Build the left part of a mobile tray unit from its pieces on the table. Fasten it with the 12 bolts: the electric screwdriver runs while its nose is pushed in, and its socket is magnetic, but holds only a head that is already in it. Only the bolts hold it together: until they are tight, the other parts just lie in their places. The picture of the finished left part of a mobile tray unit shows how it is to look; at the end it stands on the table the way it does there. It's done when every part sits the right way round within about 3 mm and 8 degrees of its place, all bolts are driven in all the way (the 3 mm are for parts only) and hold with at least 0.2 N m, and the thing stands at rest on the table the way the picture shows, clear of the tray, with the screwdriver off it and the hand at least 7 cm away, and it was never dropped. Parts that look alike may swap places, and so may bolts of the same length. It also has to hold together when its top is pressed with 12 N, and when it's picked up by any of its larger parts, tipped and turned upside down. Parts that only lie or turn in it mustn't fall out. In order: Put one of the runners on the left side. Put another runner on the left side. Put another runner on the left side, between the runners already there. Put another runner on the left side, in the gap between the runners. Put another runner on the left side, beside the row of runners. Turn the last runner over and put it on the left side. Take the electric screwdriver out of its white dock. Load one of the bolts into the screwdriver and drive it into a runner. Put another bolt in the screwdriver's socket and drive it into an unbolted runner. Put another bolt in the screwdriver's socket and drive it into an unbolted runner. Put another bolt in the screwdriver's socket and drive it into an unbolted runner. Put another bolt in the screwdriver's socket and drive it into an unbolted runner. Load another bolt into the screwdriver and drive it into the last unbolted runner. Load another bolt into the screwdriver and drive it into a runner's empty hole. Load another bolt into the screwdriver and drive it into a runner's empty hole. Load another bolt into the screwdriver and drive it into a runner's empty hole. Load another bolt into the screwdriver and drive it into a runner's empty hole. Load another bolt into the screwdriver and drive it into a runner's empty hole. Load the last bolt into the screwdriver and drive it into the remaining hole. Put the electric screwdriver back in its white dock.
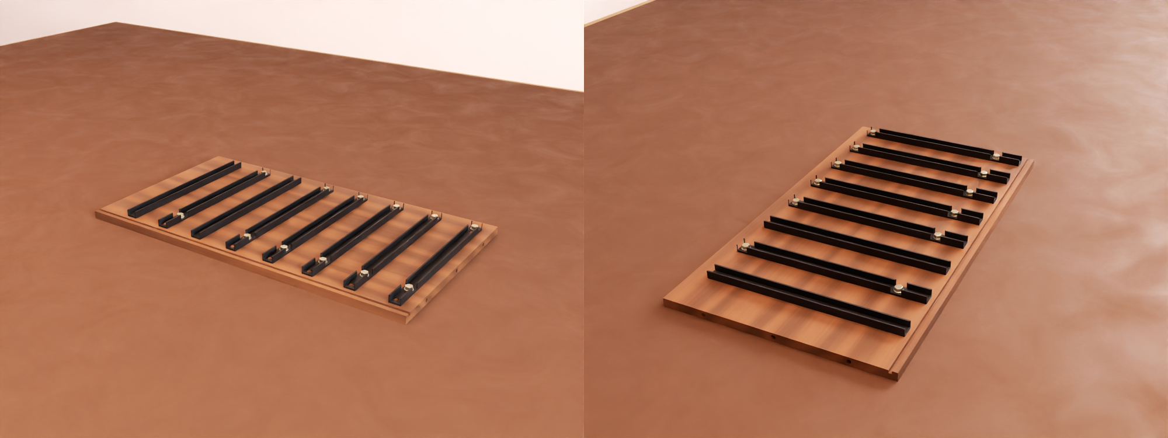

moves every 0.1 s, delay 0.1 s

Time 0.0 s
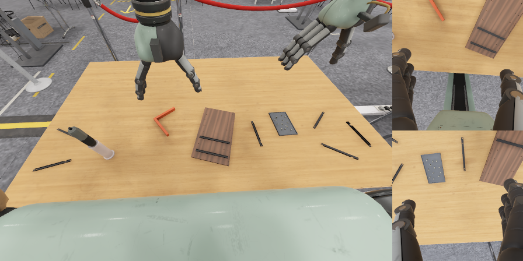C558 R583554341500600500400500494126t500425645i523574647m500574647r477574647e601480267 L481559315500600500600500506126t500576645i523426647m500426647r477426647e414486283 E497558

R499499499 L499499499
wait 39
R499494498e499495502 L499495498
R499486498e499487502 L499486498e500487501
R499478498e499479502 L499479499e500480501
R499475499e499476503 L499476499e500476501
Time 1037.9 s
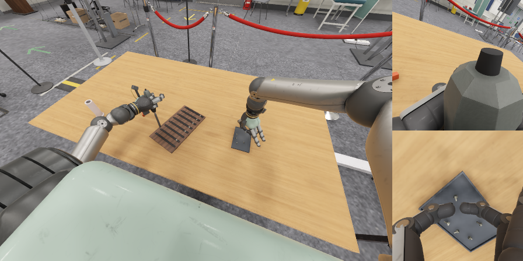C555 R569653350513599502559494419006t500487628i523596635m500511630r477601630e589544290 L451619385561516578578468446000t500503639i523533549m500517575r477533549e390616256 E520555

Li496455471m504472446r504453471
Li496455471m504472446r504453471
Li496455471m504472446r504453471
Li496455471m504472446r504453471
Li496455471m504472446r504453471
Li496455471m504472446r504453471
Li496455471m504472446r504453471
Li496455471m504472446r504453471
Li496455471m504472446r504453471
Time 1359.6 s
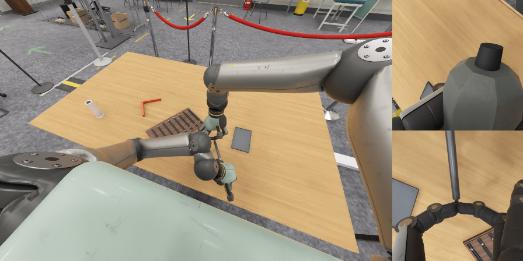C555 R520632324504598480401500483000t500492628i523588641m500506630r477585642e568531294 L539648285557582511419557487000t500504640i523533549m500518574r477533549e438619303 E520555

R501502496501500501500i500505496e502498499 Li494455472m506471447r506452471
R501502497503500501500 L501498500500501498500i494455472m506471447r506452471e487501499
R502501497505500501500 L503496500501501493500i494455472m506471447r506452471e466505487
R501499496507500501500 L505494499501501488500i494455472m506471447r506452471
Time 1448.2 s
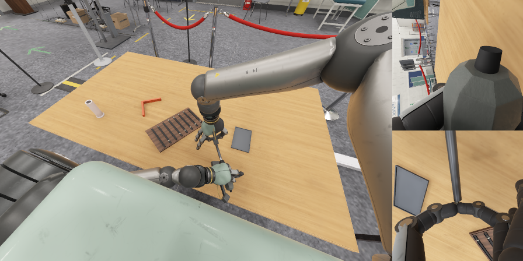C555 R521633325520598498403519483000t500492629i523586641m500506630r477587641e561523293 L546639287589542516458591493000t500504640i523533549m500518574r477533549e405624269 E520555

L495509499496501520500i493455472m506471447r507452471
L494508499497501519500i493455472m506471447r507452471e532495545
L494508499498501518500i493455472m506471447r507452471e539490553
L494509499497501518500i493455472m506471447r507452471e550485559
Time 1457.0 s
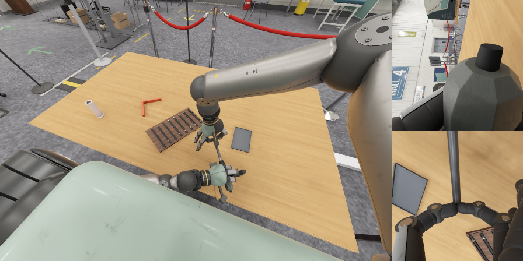C555 R520633324520598499404519479000t500491629i523586641m500506631r477587641e561523293 L547633287598507519493600501000t500504640i523533549m500518574r477533549e401622267 E520555

R501499501 L501498500i493455472m506471447r507452471
R500499504 L501499500499501500500i493455472m506471447r507452471
R499499507 Li493455472m506471447r507452471
R498499510m500496498 L501499497i493455472m506471447r507452471
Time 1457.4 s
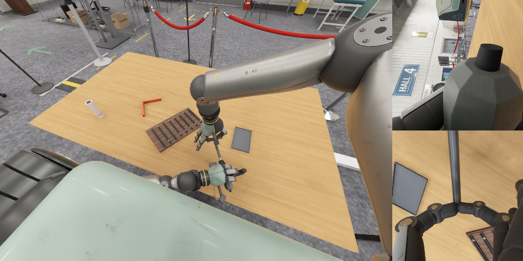C555 R520633325520598499404519479000t500492628i523586641m500506631r477587641e560524293 L547632288598500519500600502000t500504640i523533549m500518574r477533549e401622267 E520555

R499499508t500501500m500496497r500500499 Li493455472m506471447r507452471
R500499503 Li493455472m506471447r507452471
Rr500500499 Li493455472m506471447r507452471
Li493455472m506471447r507452471
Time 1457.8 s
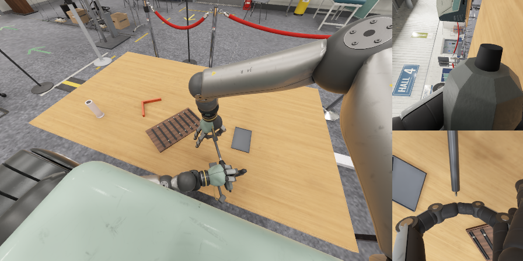C555 R520633328520598499404519479000t500493628i523586641m500505630r477586641e558524293 L547632287598499518500600502000t500504640i523533549m500518574r477533549e401622267 E520555

Li493455472m506471447r507452471
Li493455472m506471447r507452471
Rr500500501 Li493455472m506471447r507452471
Li493455472m506471447r507452471
Li493455472m506471447r507452471
Li493455472m506471447r507452471
Li493455472m506471447r507452471
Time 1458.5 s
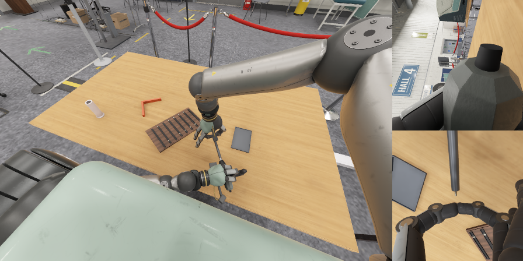C555 R520633328520598499404519479000t500493628i523586641m500505630r477587641e558524293 L547632287598499518500600501000t500504640i523533549m500518574r477533549e401622267 E520555

Li493455472m506471447r507452471
Li493455472m506471447r507452471
Li493455472m506471447r507452471
Li493455472m506471447r507452471
Li493455472m506471447r507452471
Li493455472m506471447r507452471
Li493455472m506471447r507452471
Li493455472m506471447r507452471
Li493455472m506471447r507452471
Li493455472m506471447r507452471
Li493455472m506471447r507452471
Li493455472m506471447r507452471
Li493455472m506471447r507452471
Li493455472m507471447r507452471
Li493455472m507471447r507452471
Li493455472m507471447r507452471
Li493455472m507471447r507452471
Li493455472m507471447r507452471
Li493455472m507471447r507452471
Li493455472m507471447r507452471
Li493455472m507471447r507452471
Li493455472m507471447r507452471
Li493455472m507471447r507452471
Li493455472m507471447r507452471
Li493455472m507471447r507452471
Li493455472m507471447r507452471
Li493455472m507471447r507452471
Li493455472m507471447r507452471
Li493455472m507471447r507452471
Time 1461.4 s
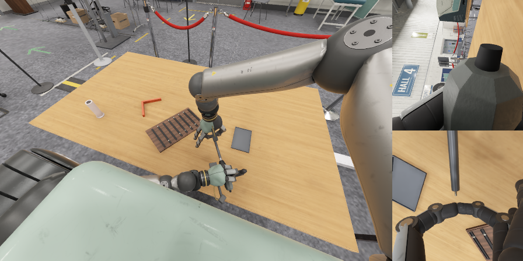C555 R520633328520598499404519479000t500493628i523586641m500505630r477586641e558524293 L547632287598499518500600501000t500504640i523533549m500518574r477533549e401622267 E520555

Li493455472m507471447r507452471
Li493455472m507471447r507452471
Li493455472m507471447r507452471
Li493455472m507471447r507452471
Li493455472m507471447r507452471
Li493455472m507471447r507452471
Li493455472m507471447r507452471
Li493455472m507471447r507452471
Li493455472m507471447r507452471
Li493455472m507471447r507452471
Li493455472m507471447r507452471
Li493455472m507471447r507452471
Li493455472m507471447r507452471
Li493455472m507471447r507452471
Li493455472m507471447r507452471
Li493455472m507471447r507452471
Li493455472m507471447r507452471
Li493455472m507471447r507452471
Li493455472m507471447r507452471
Li493455472m507471447r507452471
Li493455472m507471447r507452471
Li493455472m507471447r507452471
Li493455472m507471447r507452471
Li493455472m507471447r507452471
Li493455472m507471447r507452471
Li493455472m507471447r507452471
Li493455472m507471447r507452471
Li493455472m507471447r507452471
Li493455472m507471447r507452471
Li493455472m507471447r507452471
Li493455472m507471447r507452471
Li493455472m507471447r507452471
Li493455472m507471447r507452471
Li493455472m507471447r507452471
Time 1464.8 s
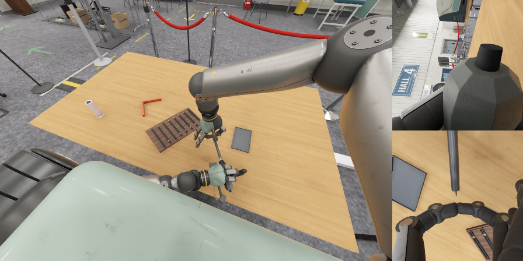C555 R520633328520598499404519479000t500493628i523586641m500505630r477586641e558524293 L547632287598499518500600501000t500504640i523533549m500518574r477533549e401622267 E520555

Li493455472m507471447r507452471
Li493455472m507471447r507452471
Li493455472m507471447r507452471
Li493455472m507471447r507452471
Li493455472m507471447r507452471
Li493455472m507471447r507452471
Li493455472m507471447r507452471
Li493455472m507471447r507452471
Li493455472m507471447r507452471
Li493455472m507471447r507452471
Li493455472m507471447r507452471
Li493455472m507471447r507452471
Li493455472m507471447r507452471
Li493455472m507471447r507452471
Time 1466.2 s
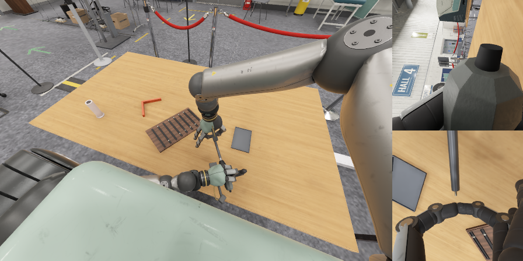C555 R520633328520598499404519479000t500493628i523586641m500505630r477586641e558524293 L547632287598499518500600501000t500504640i523533549m500518574r477533549e401622267 E520555

Li493455472m507471447r507452471
Li493455472m507471447r507452471
Li493455472m507471447r507452471
Li493455472m507471447r507452471
Li493455472m507471447r507452471
Li493455472m507471447r507452471
Li493455472m507471447r507452471
Li493455472m507471447r507452471
Li493455472m507471447r507452471
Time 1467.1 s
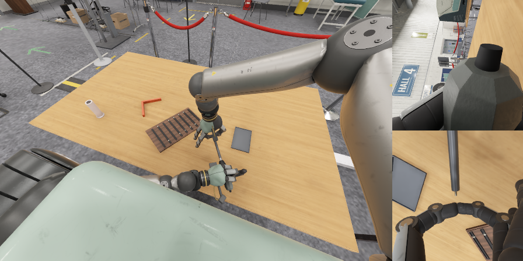C555 R520633328520598499404519479000t500493628i523586641m500505630r477586641e558524293 L547632287598499518500600501000t500504640i523533549m500518574r477533549e401622267 E520555

Li493455472m507471447r507452471
Li493455472m507471447r507452471
Li493455472m507471447r507452471
Li493455472m507471447r507452471
Li493455472m507471447r507452471
Li493455472m507471447r507452471
Li493455472m507471447r507452471
Li493455472m507471447r507452471
Li493455472m507471447r507452471
Li493455472m507471447r507452471
Li493455472m507471447r507452471
Li493455472m507471447r507452471
Li493455472m507471447r507452471
Li493455472m507471447r507452471
Li493455472m507471447r507452471
Li493455472m507471447r507452471
Li493455472m507471447r507452471
Li493455472m507471447r507452471
Li493455472m507471447r507452471
Li493455472m507471447r507452471
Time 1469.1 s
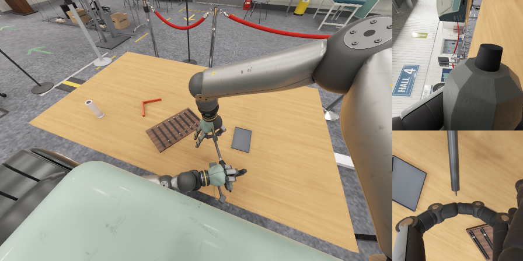C555 R520633328520598499404519479000t500493628i523586641m500505630r477586641e558524293 L547632287598499518500600501000t500504640i523533549m500518574r477533549e401622267 E520555

Li493455472m507471447r507452471
Li493455472m507471447r507452471
Li493455472m507471447r507452471
Li493455472m507471447r507452471
Li493455472m507471447r507452471
Li493455472m507471447r507452471
Li493455472m507471447r507452471
Li493455472m507471447r507452471
Li493455472m507471447r507452471
R500499500 Li493455472m507471447r507452471
R500499504 Li493455472m507471447r507452471
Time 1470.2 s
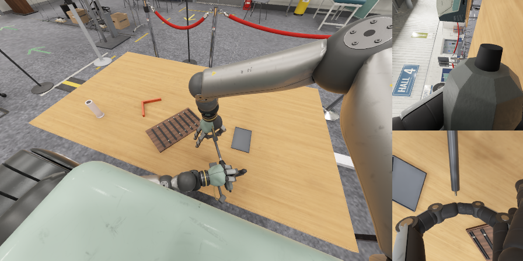C555 R519633328520598499404519479000t500493628i523586641m500505630r477586641e558524293 L547632287598499518500600501000t500504640i523533549m500518574r477533549e401622267 E520555

R500498510i500501500 Li493455472m507471447r507452471
R504493515t500499500i500504497m500499499r500504497 Li493455472m507471447r507452471
R509488516500501501500t500497501i500511492m500503500r500511492 Li493455472m507471447r507452471
R517480512501502502500t500495501i500513491m500506500r500513491 Li493455472m507471447r507452471
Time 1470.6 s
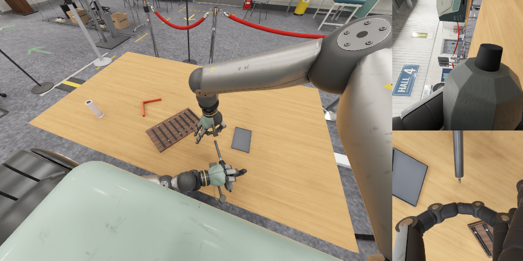C555 R520631333520598499404519479000t500492628i523589640m500505630r477588640e557525293 L547632287598499518500600501000t500504640i523533549m500518574r477533549e401622267 E520555

R526474506501502502500i500512491r500512491e521481493 L501499499i493455472m507471447r507452471
R535472498501502502500 Li493455472m507471447r507452471
R540474491501503503500 Li493455472m507471447r507452471
R546477487500503503500 Li493455472m507471447r507452471
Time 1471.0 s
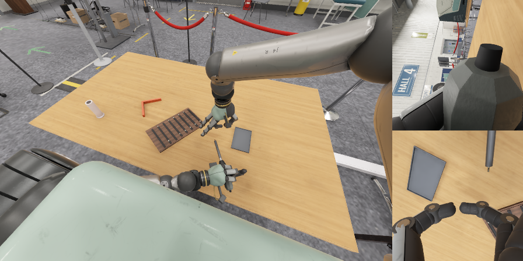C555 R532621335517599499403516482005t500488629i523602630m500510630r477601630e566518290 L547632287598499518500600501000t500504640i523533549m500518574r477533549e401622267 E520555

R549481486500503503500 L500498500i493455472m507471447r507452471
R549485484500504503500e547488476 L499493505497499500500i493455472m507471447r507452471
R547489481500504503500 L497487512492498499500i493455472m507471447r507452471
R547493478501504503500 L493477525486497496500i493455472m507471447r507452471
